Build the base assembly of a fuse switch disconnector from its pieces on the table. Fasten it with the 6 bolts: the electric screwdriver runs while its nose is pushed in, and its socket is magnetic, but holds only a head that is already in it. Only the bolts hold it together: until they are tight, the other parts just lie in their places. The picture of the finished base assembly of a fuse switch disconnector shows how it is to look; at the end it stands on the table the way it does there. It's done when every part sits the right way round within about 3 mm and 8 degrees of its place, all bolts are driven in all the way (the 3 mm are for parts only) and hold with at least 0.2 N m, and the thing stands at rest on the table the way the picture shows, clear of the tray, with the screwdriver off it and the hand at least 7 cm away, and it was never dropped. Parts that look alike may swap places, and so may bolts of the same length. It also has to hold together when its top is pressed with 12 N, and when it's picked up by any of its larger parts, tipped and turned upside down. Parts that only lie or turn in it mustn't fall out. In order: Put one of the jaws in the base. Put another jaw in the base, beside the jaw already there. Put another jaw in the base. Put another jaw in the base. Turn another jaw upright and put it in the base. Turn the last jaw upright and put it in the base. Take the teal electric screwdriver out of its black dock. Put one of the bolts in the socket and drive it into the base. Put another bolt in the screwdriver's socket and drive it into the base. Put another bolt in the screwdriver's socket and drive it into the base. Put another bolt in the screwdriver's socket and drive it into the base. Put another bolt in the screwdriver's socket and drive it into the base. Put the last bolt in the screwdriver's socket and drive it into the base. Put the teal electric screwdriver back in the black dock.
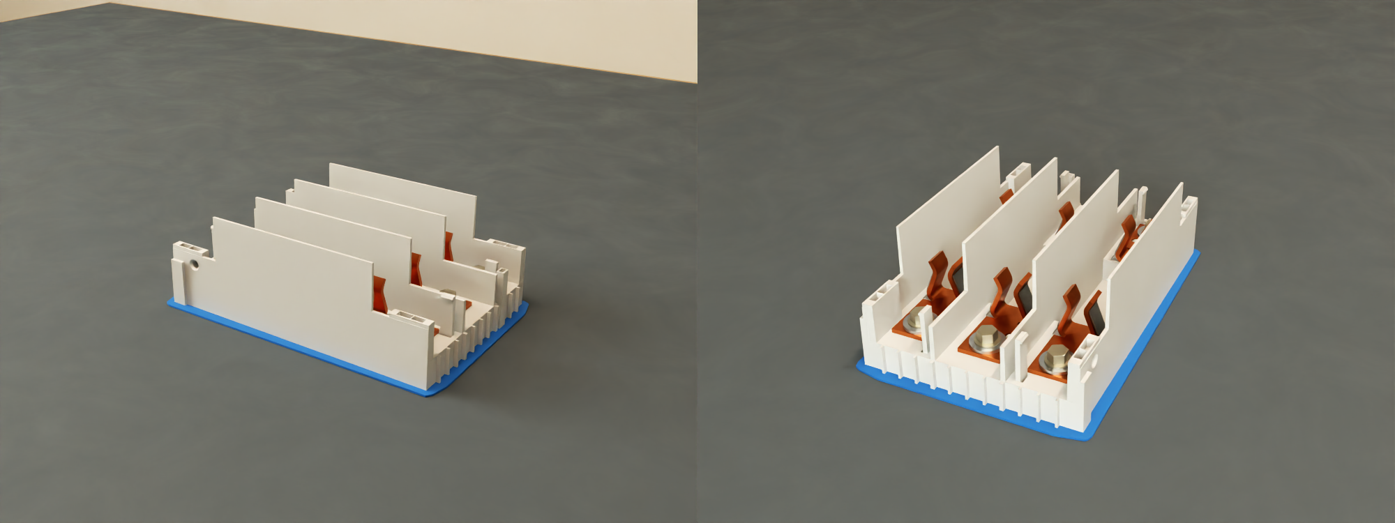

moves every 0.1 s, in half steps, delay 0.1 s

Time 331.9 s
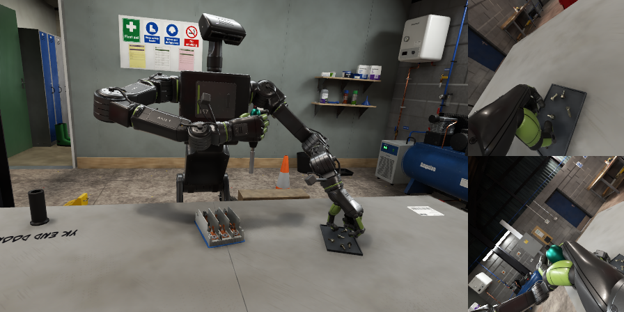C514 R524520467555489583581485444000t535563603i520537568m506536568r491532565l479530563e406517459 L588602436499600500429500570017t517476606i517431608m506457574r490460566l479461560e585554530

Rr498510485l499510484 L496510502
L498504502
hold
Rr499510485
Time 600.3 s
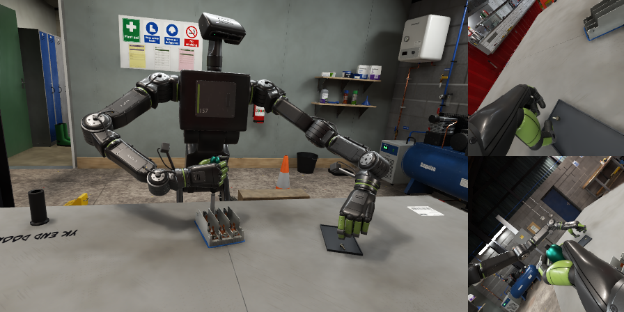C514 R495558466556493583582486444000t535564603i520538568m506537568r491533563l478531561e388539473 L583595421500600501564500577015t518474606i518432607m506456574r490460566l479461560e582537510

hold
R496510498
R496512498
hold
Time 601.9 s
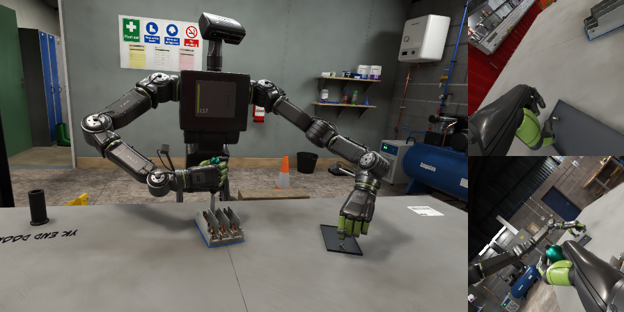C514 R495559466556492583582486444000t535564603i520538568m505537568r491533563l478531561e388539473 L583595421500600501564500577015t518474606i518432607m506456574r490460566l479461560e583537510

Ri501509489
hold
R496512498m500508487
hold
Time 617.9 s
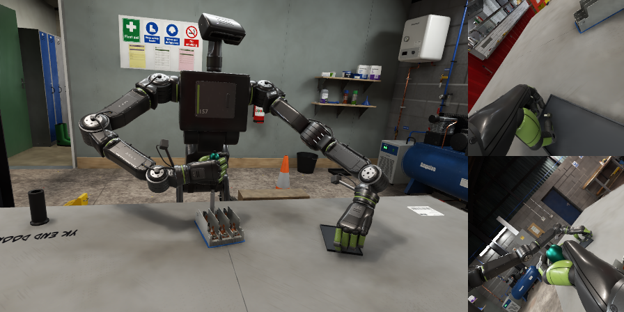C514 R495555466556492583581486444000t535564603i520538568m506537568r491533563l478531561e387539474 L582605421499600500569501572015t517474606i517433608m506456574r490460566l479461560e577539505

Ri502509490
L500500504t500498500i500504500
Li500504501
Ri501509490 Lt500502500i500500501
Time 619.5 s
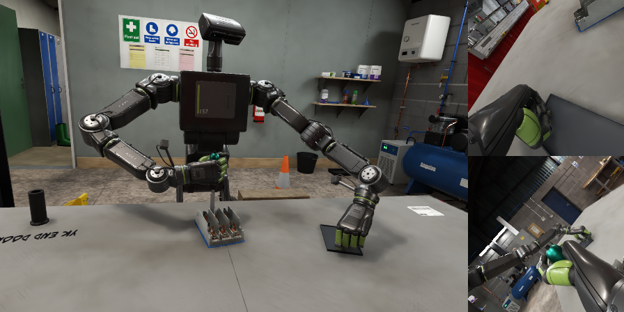C514 R495555466556492583581486444000t535564603i520538568m505537568r491533563l478531561e387539474 L582605421500600500569500572000t518463605i519446606m507456565r490459559l479460553e577539505

Lr500499499
Lt500498500r500499499
Rm501508487 L499498506i500502499
L499498510t500497499
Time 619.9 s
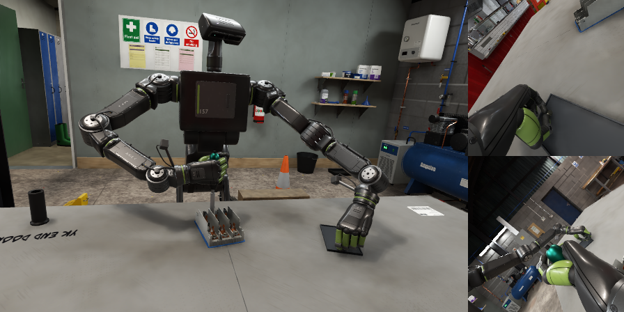C514 R495555466556492583581486444000t535564603i520538568m505537568r491533563l478531561e387539474 L582605421500600500569500572000t518462605i519446607m507455565r490458557l478459552e577539505

L501498516i500503499
L502498522
Ri501509489 L502498522
L500498518
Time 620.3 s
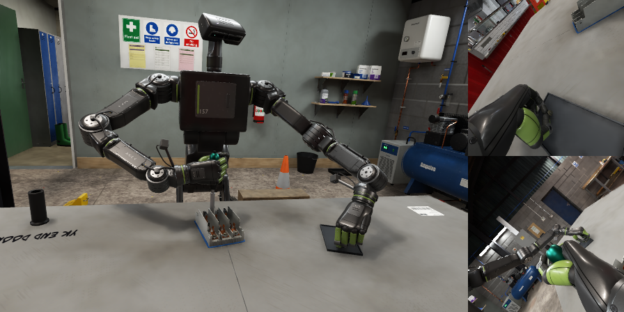C514 R495555466556492583581486444000t535564603i520538568m506537568r491533563l478531561e387539474 L583605424500600500569500572000t517462605i519447607m507455565r490458557l478459552e581541511

Rl500510487 Lt500499500i500501500
Rm500508487 L499498506t500501500i500499500
Lt500503500i500497500
Lt500505501i499495500
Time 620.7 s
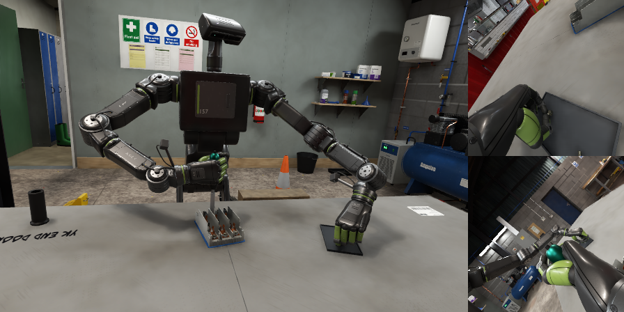C514 R495555466556492583581486444000t535564603i520538568m506537568r491533563l478531561e387539474 L583605426500600500569500572000t517463605i519446607m507455565r490458557l478459552e582542512

Lt500505501i499492501m500500502r500500502l500501502
Lm500501505r500501504l500501504
Lt500502500m500500504l500501503
Lm500500506l501502503
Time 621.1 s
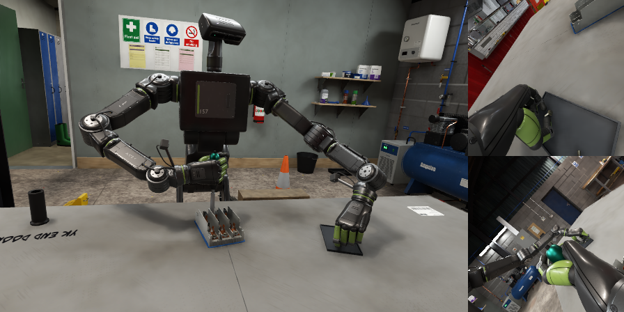C514 R495555466556492583581486444000t535564603i520538568m506537568r491533563l478531561e387539474 L583605426500600500569500572005t517467606i518439607m507456568r490459560l478460555e582542512

L498494500t500501500i499499500m500501505r500500502l501501503
L498488500l501501503
Rm499508487 L498478502i500499500m500500502r500500502l500500502
L500470504r500500502
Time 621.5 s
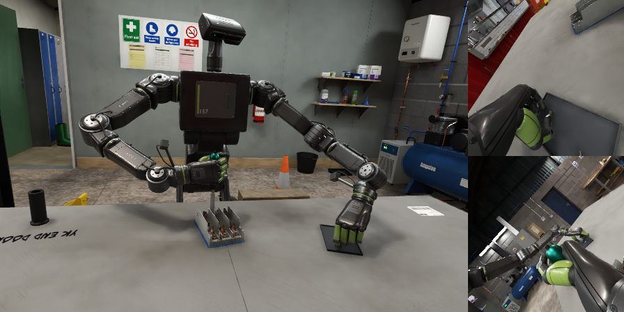C514 R495555466556492583581486444000t535564603i520538568m506537568r491533563l478531561e387539474 L583604425500600500569500572006t517468606i518438608m507457574r490459563l479461558e582541512

L500472504l500500501
L498480502r500500502
L498486502
Rr498511490 Lr500501501
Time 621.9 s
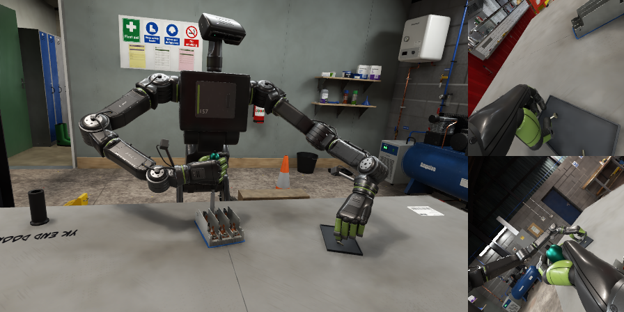C514 R495555466556492583581486444000t535564603i520538568m505537568r491533563l478531561e387539474 L583599426500600500569500572007t517468606i518437608m507456574r490459565l479462559e584540514

Rm500508487
hold
hold
hold
Ri502509490
Rm501508487
hold
Rr499511490
hold
Ri501509490
hold
hold
Ri500509490
Rm500508487
hold
hold
hold
hold
Rm499508487
hold
hold
Rl499510487
hold
hold
Rm500508487
hold
hold
Ri501509489
Rm501508487l500510486
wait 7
Rr499511491
Rm500508487
hold
hold
hold
Rl500510487
Ri501509490
Rm499508487
Rr499511490
hold
hold
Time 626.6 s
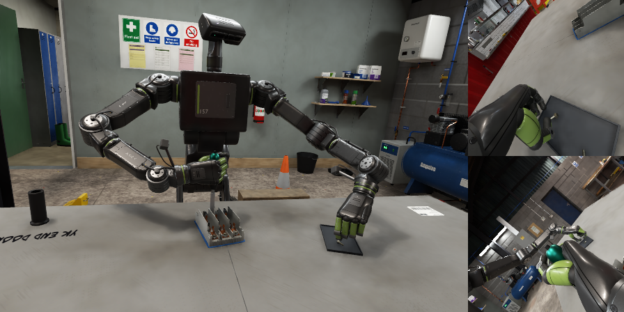C514 R495555466556492583581486444000t535564603i520538568m506537568r491533563l478531561e387539474 L583599426500600500569500572007t517468606i518437608m507456574r490460566l479462559e584540514

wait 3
Rm500508487
hold
hold
Rl499510487
hold
hold
Rm501508487
hold
hold
Rl500510487
hold
L498500502500498500500t500501500
L498506502500496500500
Rm500507487 L498512504502494498500i500499500
L499518506502494498500
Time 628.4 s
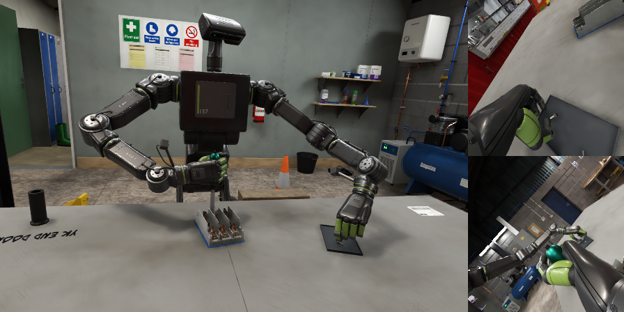C514 R495555466556492583581486444000t535564603i520538568m506537568r491533563l478531561e387539474 L583600426500600500567500574008t517469606i518437608m507456574r490460566l479462559e584541514

Rr498511490 L500520504500494500500
L502516502
L500510502
L500506502
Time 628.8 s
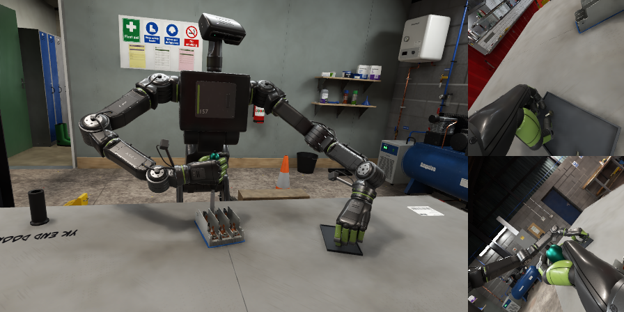C514 R495555466556492583581486444000t535564603i520538568m506537568r491533563l478531561e387539474 L584604426500600501565499576008t517469606i518436608m507456574r490460566l479462559e583542514

Rm499508487 L498502502
hold
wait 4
Rm500508487 L500498502
L500500502
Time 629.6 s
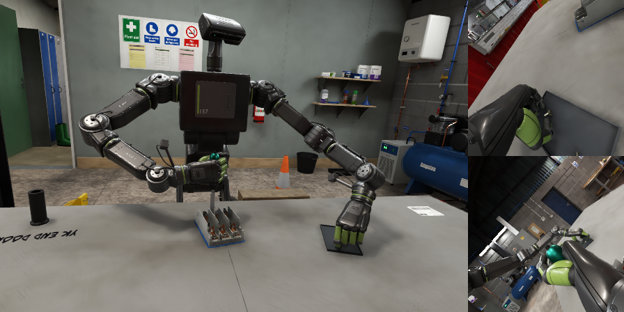C514 R495555466556492583581486444000t535564603i520538568m505537568r490533563l478531561e387539474 L583605426500600501565499576008t517469606i518436608m507456574r490460566l479462559e583543514

hold
L498498502
Rr499511491l500510488
Rm501508487
hold
Rr499511490
Le488510495
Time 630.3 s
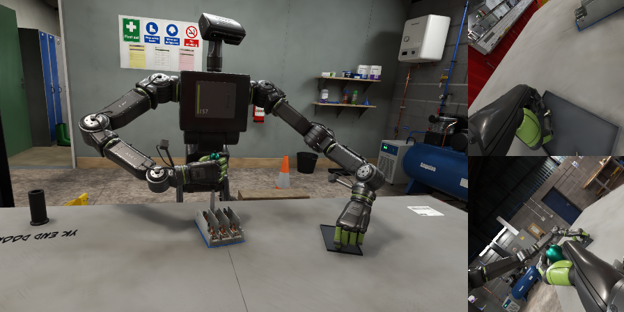C514 R495555466556492583581486444000t535564603i520538568m506537568r491533563l478531561e387539474 L583606426500600501565499576008t517469606i518436608m507456574r490460566l479462559e582543514

Li499500500
L498500504
L498500502
Rm500507487
L500502502i500500501
hold
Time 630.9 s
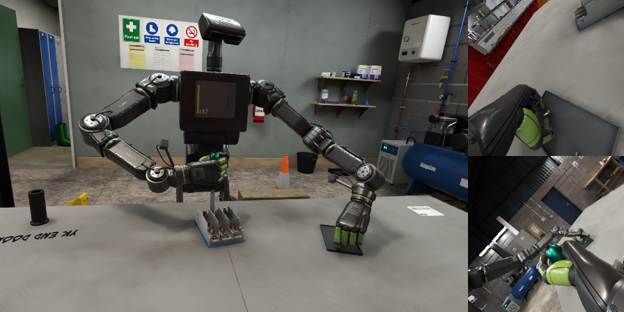C514 R495555466556492583581486444000t535564603i520538568m506537568r491533563l478531561e387539474 L583606426500600501565499576008t517469606i518437607m507456574r490460566l479462559e581544513

Rl499510487
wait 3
Lt501498500
Rm499508487 L500502504t501497499i500502500m500500499l500499500
Lt501495498i501504498m500500497r500500497l500499498
Lt500495498i501506498l501500497
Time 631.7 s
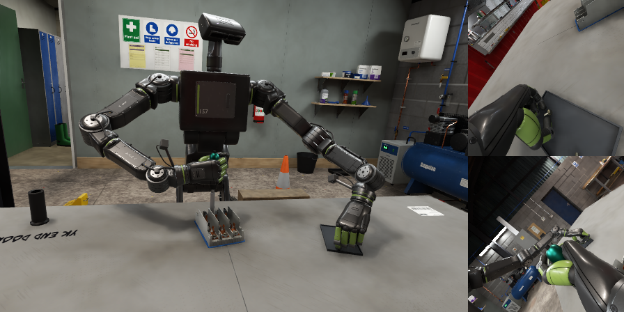C514 R495555466556492583581486444000t535564603i520538568m505537568r491533563l478531561e387539474 L583606426500600501565500576006t518468606i518437607m507456574r490460566l479461559e581544513

Rl500510487 L500502504t500496499m500500497r500500497l501500497
L500496502t500497499m500500497r500500497l501499498
Lt500497499i500502500m500500497r500500497l500500498
Rm500507487 L498496502i500502500m500500497r500500497l500500498
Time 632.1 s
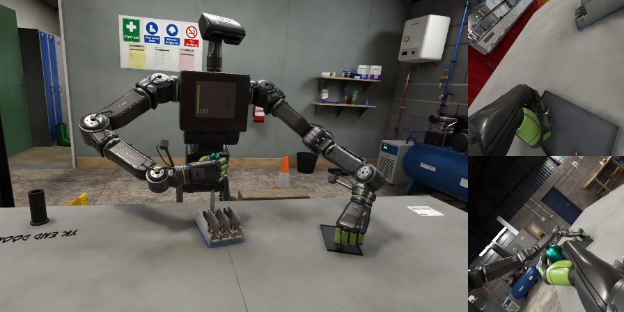C514 R495555466556492583581486444000t535564603i520538568m505537568r491533563l478531561e387539474 L584606426500600501565499576000t518462604i519443605m507456569r490460561l479460556e581544513

Lt500498500i500502500m500500497r500500497l500500498
Lt500498500i500503500m500500497l500499498
Lt500499501i500501501m500500497r500499497l500499498
Lt499503502i499497502m500499498r499499499
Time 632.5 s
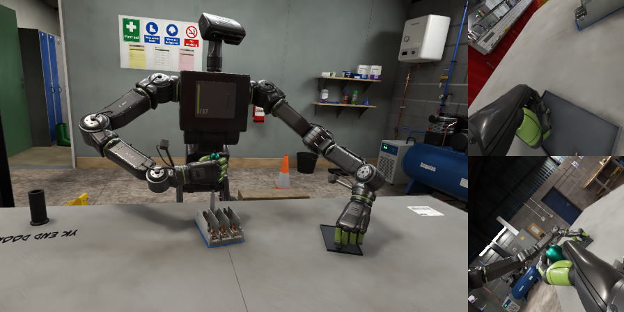C514 R495555466556492583581486444000t535564603i520538568m505537568r491533563l478531561e387539474 L583606426500600501565499576000t518461604i519444606m507456566r491460559l479460553e581544513

Lt500503502m500500502r499499502l500500502
Rm501508487 Lt500502501i500498501r500500502l500500502
Lt500499499i500501500m500500501r501500500l500500501
Ri501509489 Lt500495500i500503501m499500508r500501507l500501506
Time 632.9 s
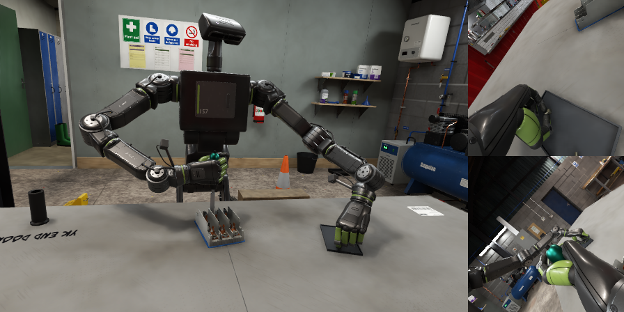C514 R495555466556492583581486444000t535564603i520538568m505537568r491533563l478531561e387539474 L583606426500600501565499576000t518463606i519443607m507456566r490459559l479460554e581544513

Lt500496501
L500498502t500497501i500503501
Lt500501500i500500499
Lt500498498i500503498m500500499r500499499l500500499
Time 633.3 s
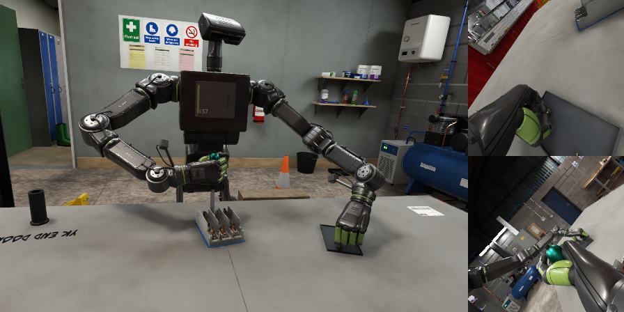C514 R495555466556492583581486444000t535564603i520538568m506537568r491533563l478531561e387539474 L583605426500600501565500576000t518460607i519445608m506456574r490460566l479461560e581544513

Rm500507487 Lt501496496i501505497m500500497r500500497l501500497
hold
Lt501495497m500500497r500500497l501499497
Lm500500497r500500497
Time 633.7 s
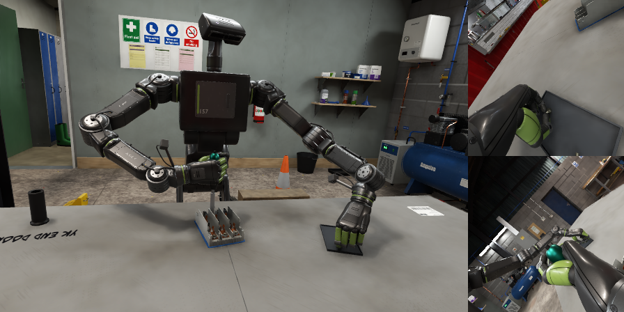C514 R495555466556492583581486444000t535564603i520538568m506537568r491533563l478531561e387539474 L583606426500600501565499576000t518460605i519445607m506456572r490460564l479461557e581544513

Lm500500497l500500498
Lm500500497r500500497l500500498
Lm500500497l500500498
Lm500500497r500499497l500499498
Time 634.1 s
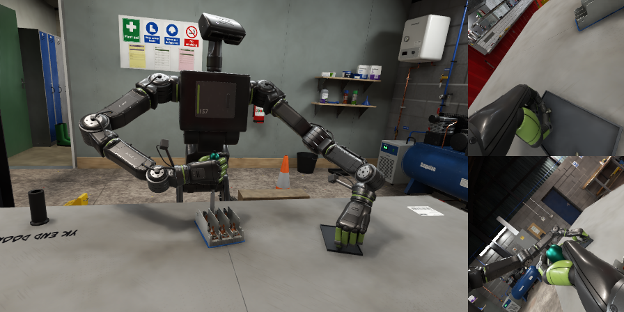C514 R495555466556492583581486444000t535564603i520538568m506537568r491533563l478531561e387539474 L583606426500600501565499576000t518460605i519445607m506456568r490460560l479460554e581544513

Rm499508487 Lm500500497l500499498
Lm500500497r500499498l500499498
Lm500499498r500499498
Ll500499499
